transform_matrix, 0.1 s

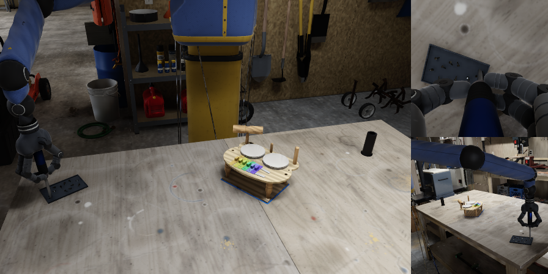R 835 -571 103, 2 5 -100, 86 -52 -1, 15, tips 0 -22 158, 15 15 159, -15 17 160. Base. Camera 1749 16 793, -87 -3 -50, -4 100 0
matrix: 0.515 0.857 0.025 0.835 0.855 -0.516 0.054 -0.571 0.059 -0.007 -0.998 0.103; gripper: 0.015; thumb: 0.000 -0.022 0.158; index: 0.015 0.015 0.159; middle: -0.015 0.017 0.160
base: 0.000 0.000 0.000

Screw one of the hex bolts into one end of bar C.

matrix: 0.515 0.857 0.026 0.835 0.855 -0.516 0.053 -0.571 0.059 -0.006 -0.998 0.102; gripper: 0.000; thumb: 0.000 -0.005 0.149; index: 0.015 0.001 0.152; middle: -0.015 0.001 0.151
